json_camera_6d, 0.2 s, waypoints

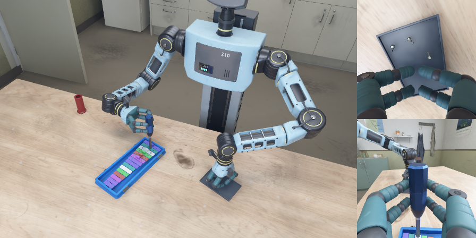R -122 23 1162, 82 42 -38, -56 54 -63, 21, tips 19 -17 128, 19 20 131, -19 21 131, -19 -17 129. L 176 265 1162, 1 78 63, 85 -34 41, 5, tips 19 10 109, 19 -10 109, -19 -11 109, -19 11 109. Base. Camera 987, 3 -74 -67
{"right": {"position": [-0.122, 0.023, 1.162], "rotation": [0.061, -0.729, -0.681, -0.563, 0.538, -0.627], "gripper": 0.021, "thumb": [0.019, -0.017, 0.128], "index": [0.019, 0.020, 0.131], "middle": [-0.019, 0.021, 0.131], "ring": [-0.019, -0.017, 0.129]}, "left": {"position": [0.176, 0.265, 1.162], "rotation": [-0.532, -0.526, 0.663, 0.847, -0.337, 0.412], "gripper": 0.005, "thumb": [0.019, 0.010, 0.109], "index": [0.019, -0.010, 0.109], "middle": [-0.019, -0.011, 0.109], "ring": [-0.019, 0.011, 0.109]}, "base": [0.000, 0.000, 0.000]}

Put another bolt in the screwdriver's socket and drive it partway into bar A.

{"right": {"position": [-0.122, 0.023, 1.162], "rotation": [0.061, -0.730, -0.681, -0.564, 0.538, -0.627], "gripper": 0.006, "thumb": [0.019, 0.005, 0.118], "index": [0.019, -0.018, 0.108], "middle": [-0.019, -0.017, 0.108], "ring": [-0.019, 0.017, 0.109]}, "left": {"position": [0.181, 0.263, 1.161], "rotation": [-0.844, -0.325, 0.426, 0.535, -0.554, 0.638], "gripper": 0.004, "thumb": [0.019, 0.010, 0.109], "index": [0.019, -0.010, 0.109], "middle": [-0.019, -0.010, 0.109], "ring": [-0.019, 0.010, 0.109]}, "base": [0.000, 0.000, 0.000]}
